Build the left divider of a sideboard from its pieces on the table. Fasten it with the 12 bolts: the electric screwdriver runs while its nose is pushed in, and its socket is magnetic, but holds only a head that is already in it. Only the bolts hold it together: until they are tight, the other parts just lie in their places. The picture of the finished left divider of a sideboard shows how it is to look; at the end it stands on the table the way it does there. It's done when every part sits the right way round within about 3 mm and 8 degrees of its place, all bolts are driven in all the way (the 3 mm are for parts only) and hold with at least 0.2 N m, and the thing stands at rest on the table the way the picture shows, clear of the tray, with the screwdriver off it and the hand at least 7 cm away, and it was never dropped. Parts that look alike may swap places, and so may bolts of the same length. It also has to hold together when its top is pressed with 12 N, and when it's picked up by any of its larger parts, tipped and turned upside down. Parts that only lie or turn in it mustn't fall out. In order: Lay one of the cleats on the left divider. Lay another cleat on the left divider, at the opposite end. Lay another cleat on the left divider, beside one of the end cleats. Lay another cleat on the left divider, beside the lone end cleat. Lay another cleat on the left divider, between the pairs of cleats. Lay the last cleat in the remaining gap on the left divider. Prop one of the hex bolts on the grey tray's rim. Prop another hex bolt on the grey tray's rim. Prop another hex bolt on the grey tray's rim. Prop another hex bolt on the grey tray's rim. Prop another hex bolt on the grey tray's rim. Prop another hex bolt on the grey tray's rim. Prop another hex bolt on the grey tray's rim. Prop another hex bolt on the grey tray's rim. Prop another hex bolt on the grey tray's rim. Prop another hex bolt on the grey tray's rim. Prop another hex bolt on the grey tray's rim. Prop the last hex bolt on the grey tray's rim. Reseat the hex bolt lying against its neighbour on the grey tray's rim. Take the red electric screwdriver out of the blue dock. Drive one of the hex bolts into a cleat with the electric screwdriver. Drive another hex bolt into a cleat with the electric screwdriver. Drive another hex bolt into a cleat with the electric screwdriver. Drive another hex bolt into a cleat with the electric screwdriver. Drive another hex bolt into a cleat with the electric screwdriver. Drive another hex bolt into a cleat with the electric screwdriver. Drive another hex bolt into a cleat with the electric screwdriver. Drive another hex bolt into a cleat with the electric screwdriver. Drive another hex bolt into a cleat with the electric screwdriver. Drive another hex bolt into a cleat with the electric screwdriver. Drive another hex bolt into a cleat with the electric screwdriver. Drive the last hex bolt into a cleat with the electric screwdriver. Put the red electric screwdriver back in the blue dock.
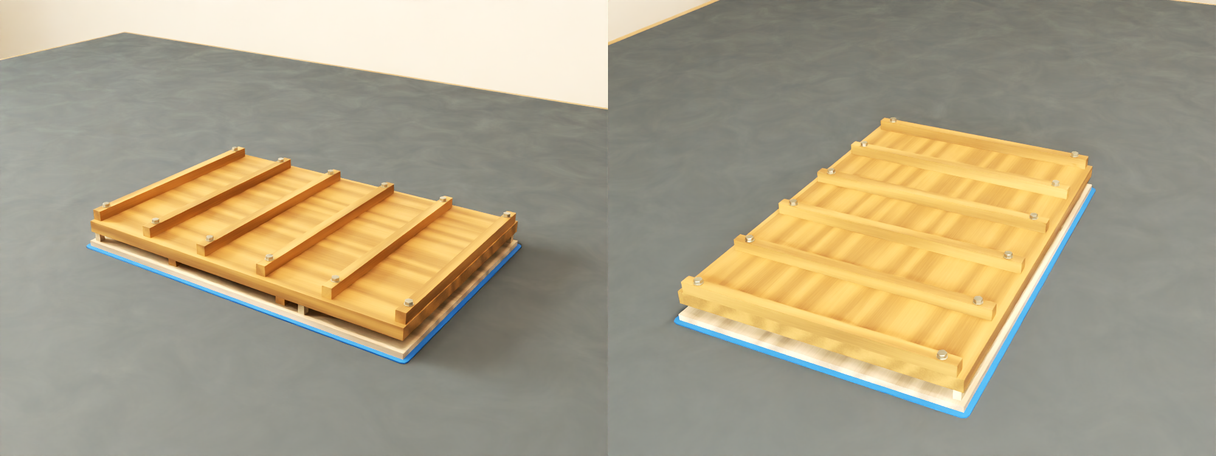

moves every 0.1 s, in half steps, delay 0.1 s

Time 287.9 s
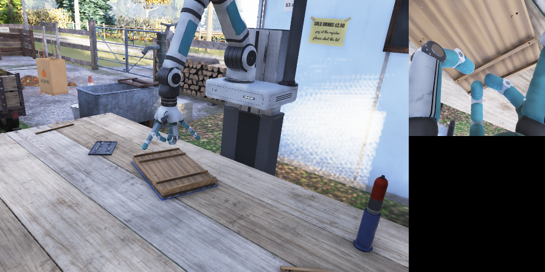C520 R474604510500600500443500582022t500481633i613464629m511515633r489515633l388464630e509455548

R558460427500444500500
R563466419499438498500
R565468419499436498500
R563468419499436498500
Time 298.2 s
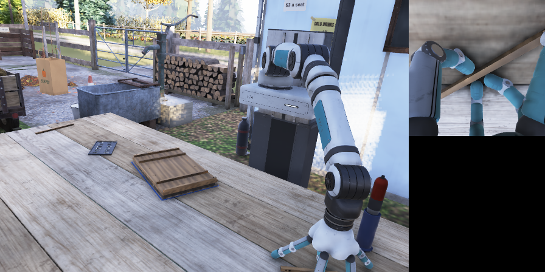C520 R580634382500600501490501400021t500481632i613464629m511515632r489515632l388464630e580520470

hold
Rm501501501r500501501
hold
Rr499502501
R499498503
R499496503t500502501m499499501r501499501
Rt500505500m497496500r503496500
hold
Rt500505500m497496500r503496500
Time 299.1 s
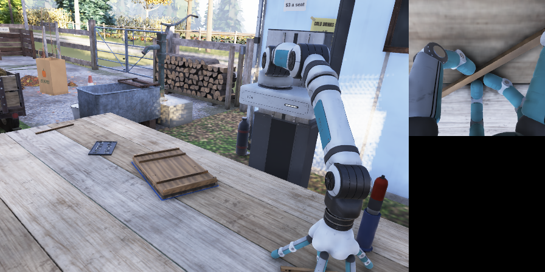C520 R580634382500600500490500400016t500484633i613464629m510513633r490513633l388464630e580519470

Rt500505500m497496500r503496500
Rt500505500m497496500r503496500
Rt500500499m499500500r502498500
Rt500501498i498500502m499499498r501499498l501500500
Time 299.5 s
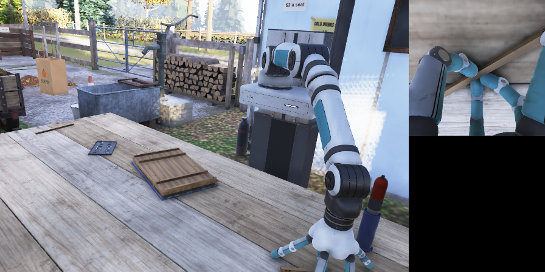C520 R580634382500600500490500400009t500488634i613464629m507510634r493510634l388464630e580519470

Ri496501504l502500502
R501484504i495501504l502501502
R501456504i497501502r500499499l501500501
R490438514497498499500
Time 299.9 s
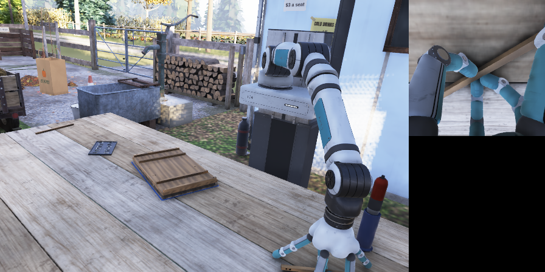C520 R580633382500600500490501400009t500487633i610464632m507510633r493510632l391464633e580518470

R472440537498496501500i498501502
R455454560500492500500
R442474577502490499500
R434488584502490499500m500499500
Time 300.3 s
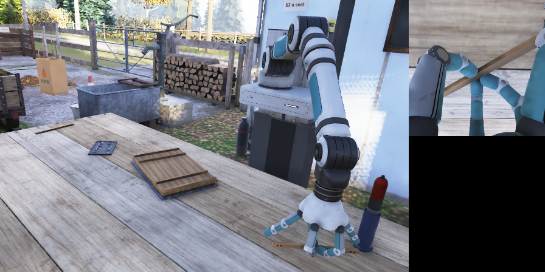C520 R573621391500600499495499400009t500487633i607465634m507510632r492510632l391464633e577501474

R434494584500488500500
R435494583500488500500i500500499
R438494585503488501500
R436494585503488501500i500500499
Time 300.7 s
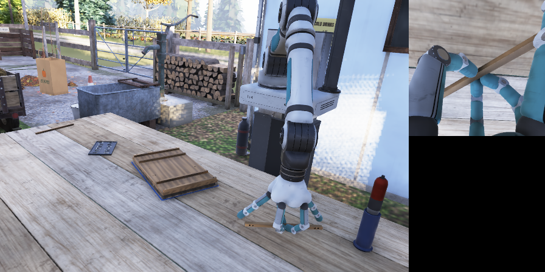C520 R559620409501600499503499400009t500488633i606466635m508510633r492510632l391464633e569487481

R436496585500490500500i500500501
R435496583500490500500i500500501
R435494581501488502500
R435494581501488502500i501499499
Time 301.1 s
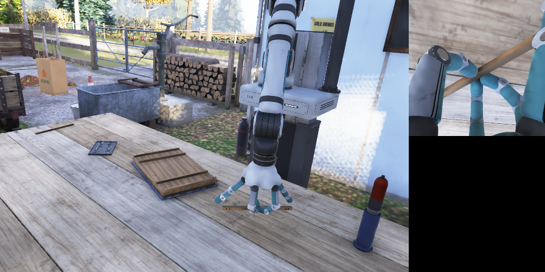C520 R546620425501600499511499401009t500488633i607465635m508510633r492510632l391464633e562477488

R435494583502488499500i502499498
R435492583502488499500
R435492583501490502500
R436494585501490502500
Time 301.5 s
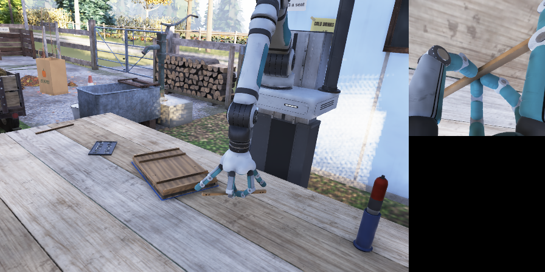C520 R532618443501600499520499402009t500488633i606465635m508510633r492510632l391464633e553471496

R437494583500488500500
R437494583500488500500
R437494581501490502500
R437494581503490501500
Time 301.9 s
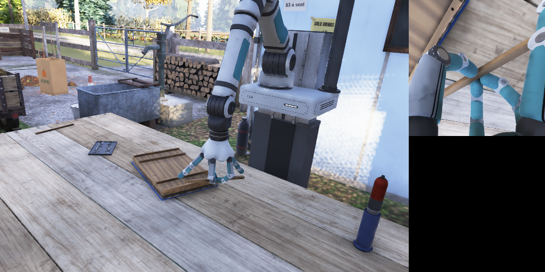C520 R516617463501600499530499405009t500488632i606465636m508510633r492510632l391464633e545467505

R435494581502488499500
R435494583500488500500
R437492583501488502500
R440492584501488502500
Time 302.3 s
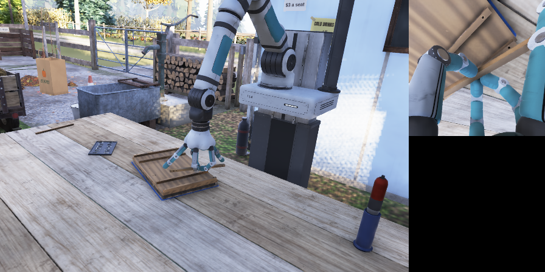C520 R502616481501600499538499408009t500488632i606465636m508510633r492510632l391464633e537465514

R441494586501490502500
R438494585501490502500
R435494583502488499500
R439494576502490499500
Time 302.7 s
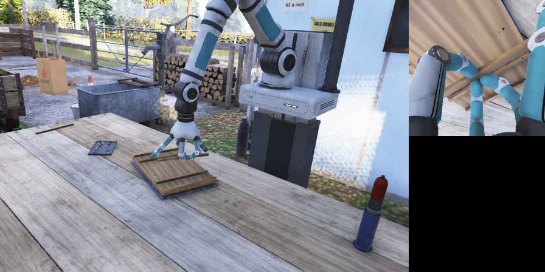C520 R490615497500600499545499411009t500488632i606465636m508510633r492510632l391464633e530463525

R451496561501492502500
R469498540501494502500
R487500517
hold
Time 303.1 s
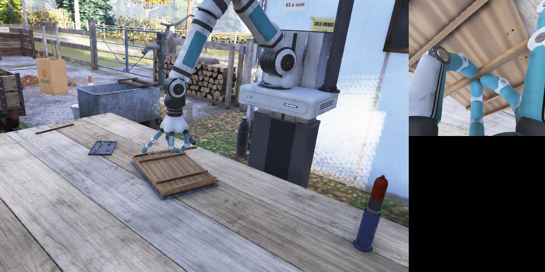C520 R478615510501600499551499414009t500488632i606465636m508510633r492510632l391464633e525464532

hold
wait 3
Rm499499499
hold
hold
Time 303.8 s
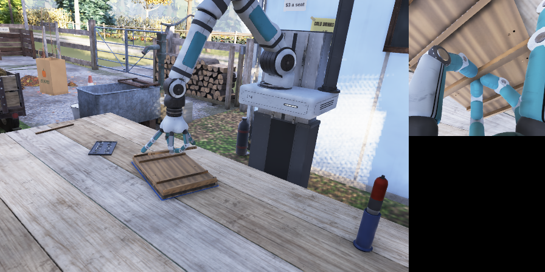C520 R478615510500600500551500414009t500488632i606465636m508510633r492510632l391464633e524464532

hold
hold
hold
hold
hold
Rr501499499
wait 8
Rm500498499
hold
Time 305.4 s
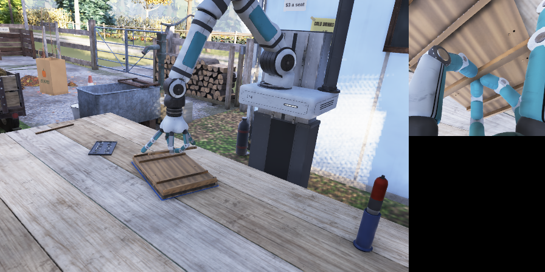C520 R478615510500600500551500414009t500488632i606465636m507510633r493510632l391464633e524464532

hold
hold
Rm499499499
hold
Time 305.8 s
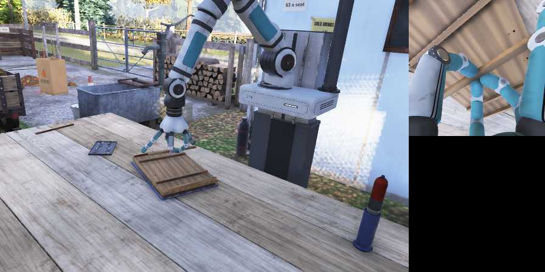C520 R478615510500600500551500414009t500488632i606465636m508510633r493510632l391464633e524464532

hold
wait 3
R502500499
R504510486505500502500
R506524468510500505500
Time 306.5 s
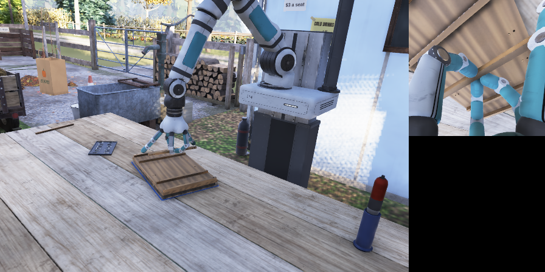C520 R478615510500600500551500414009t500488632i606465636m508510633r493510632l391464633e524464532

R509530459511500509500
R511528458511500509500
R509524463511500507500
R509522470508500506500
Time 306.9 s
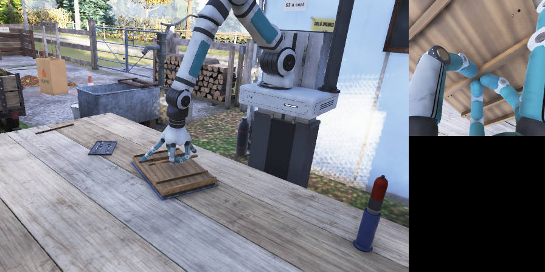C520 R480622501495599509551511414009t500488632i606465636m508510633r493510632l391464633e524469523

R506518481506500504500
R504514492
R502510499r500499499
R501508502
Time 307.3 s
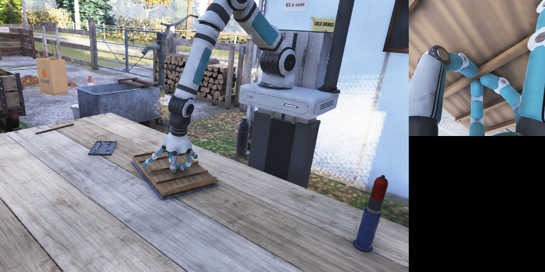C520 R481626497492599513550515415009t500488632i606465636m508510633r493510632l391464633e524473517

R501506502
R501504502
hold
hold
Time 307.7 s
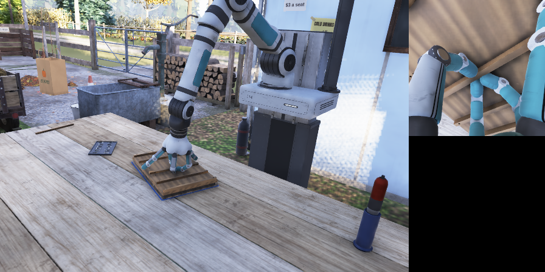C520 R481627497492599513550515415009t500488632i606465636m507510633r493510632l391464633e523474517

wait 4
Ri502499498r500499500
Rt500501500i501500500m500499500r500499500
Rt500499500m500501500r500501500
Rm501501500r499501500
Rt500498500
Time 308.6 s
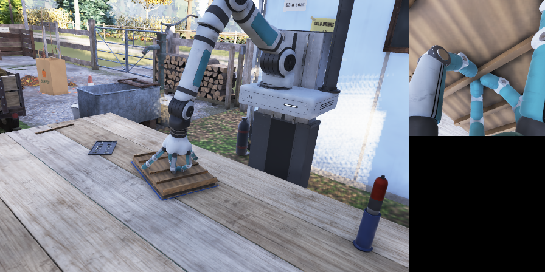C520 R481627497492599513550515415010t500487633i605466636m508510633r492511633l391464633e523474517

Rm501501500r499501500
Rt500497500m502503500r498503500
Ri502499498r499502500l499500499
Ri505498496r499502500l497499498
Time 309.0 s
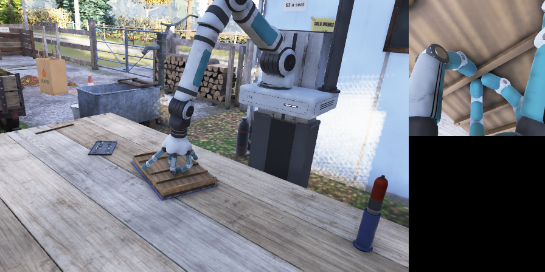C520 R481627497492599513550515415015t500485633i606466635m509512633r491512632l391464633e523474517

Ri505498495l497499497
hold
R501498502i501500499
R501496502i503499497
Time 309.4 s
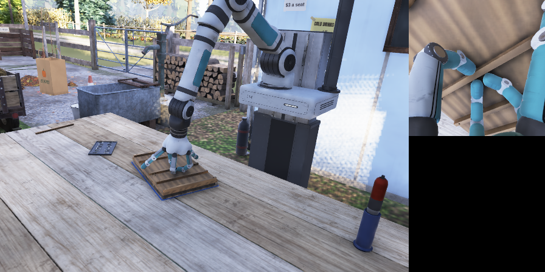C520 R481627497492599513550515415017t500483633i609464633m510514633r490514632l388464630e523474517

hold
hold
R501500497497500499500l499500499
R502502495495500498500
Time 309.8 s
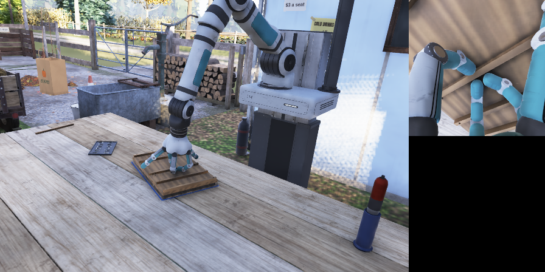C520 R481627497493599513550515415017t500483633i609464632m510514633r490514632l388463630e523474517

R504502494i504499496
R505500496
R505500496
R503500497i503499498
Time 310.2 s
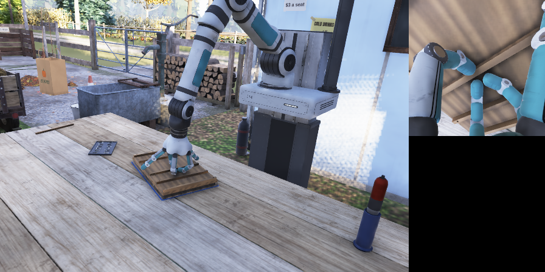C520 R482627496493599511550513415017t500483633i610464632m510513632r490514632l387463629e523474517

R503498497
R503496497i503499497
R503494497
R505494496
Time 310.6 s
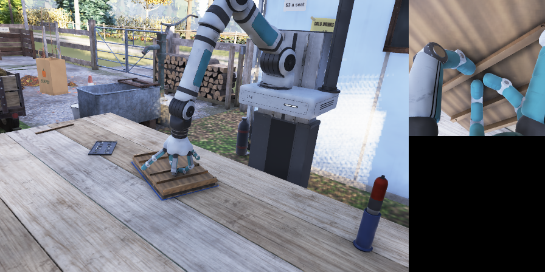C520 R482627495494599511550513415018t500483633i612464630m510514633r490513632l387463629e524474516

R505494496
R503494497
R503492497
R503492497t500502498
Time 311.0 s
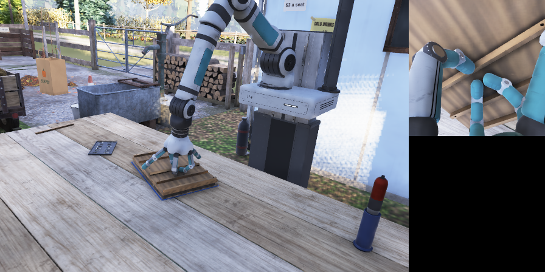C520 R483626494493599511550513415018t500482633i613463629m510514633r490514632l387463629e524474516

R503492497t500501499
R503494497
R504496494
R504500494
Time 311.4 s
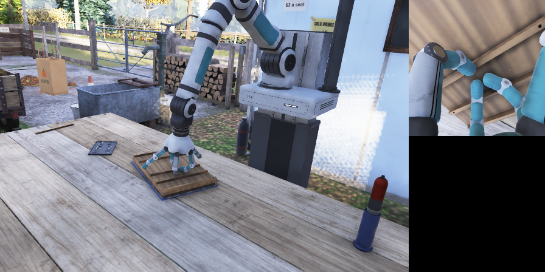C520 R484625493494599511550513415017t500484632i613463629m510514633r490514632l387463629e525473516

R503502497
R502506499
R501506502
hold
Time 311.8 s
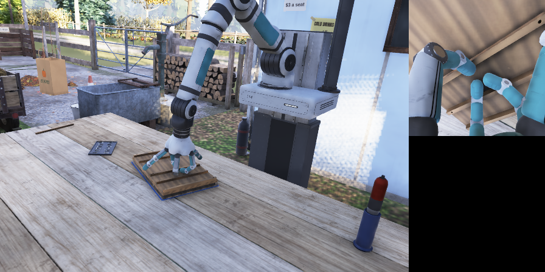C520 R484626492494599511550513415017t500484632i613463629m510514633r490514632l387463629e525473515

hold
R501500502t500499501
hold
R499496503
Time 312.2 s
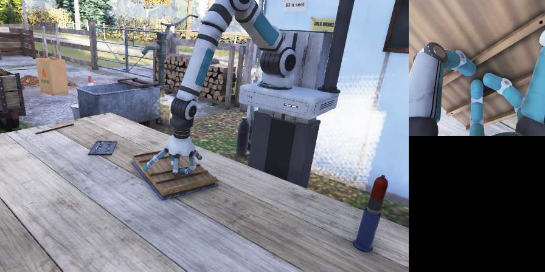C520 R484626492494599511550513415017t500484632i613463629m510514633r490514632l387463629e525474515

R499480504
R497468510497500499500t500498500m501502500r499502500
R488464521494500496500
R481468532492500494500
